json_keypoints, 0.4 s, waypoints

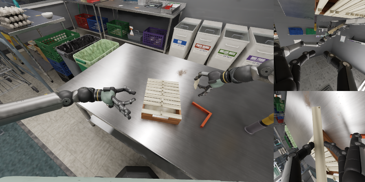R 635 -377 167, 55 38 -75, -63 -40 -67, 23, tips 0 -22 145, 23 92 138, 0 18 147, -23 82 143. L 461 30 230, 0 -100 -3, 100 0 2, 21, tips 0 20 145, 23 -103 129, 0 -19 147, -23 -103 129. Base. Camera 133 1 641, 66 1 -75, 2 -100 0
{"right": {"points": [569.1, -423.3, 256.2, 648.0, -368.8, 180.9, 621.2, -385.9, 152.5], "thumb": [0.0, -22.1, 144.8], "index": [23.0, 91.7, 138.2], "middle": [0.0, 18.3, 146.7], "ring": [-23.0, 82.0, 143.1]}, "left": {"points": [460.5, 150.2, 233.3, 481.6, 30.3, 230.6, 440.4, 30.2, 229.9], "thumb": [0.0, 20.2, 144.8], "index": [23.0, -102.6, 129.2], "middle": [0.0, -18.6, 146.7], "ring": [-23.0, -102.5, 129.1]}, "base": [0.0, 0.0, 0.000]}

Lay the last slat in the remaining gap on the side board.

{"right": {"points": [518.2, -301.7, 259.6, 594.3, -219.0, 215.1, 583.8, -227.3, 190.6], "thumb": [0.0, -16.3, 142.7], "index": [23.0, 92.2, 138.1], "middle": [0.0, 10.0, 143.5]}, "left": {"points": [459.4, 149.8, 231.6, 480.7, 29.8, 231.3, 439.1, 29.7, 231.3], "thumb": [0.0, 19.8, 145.0], "index": [23.0, -102.5, 129.3], "middle": [0.0, -19.0, 146.8], "ring": [-23.0, -102.8, 129.6]}, "base": [0.0, 0.1, 0.000]}
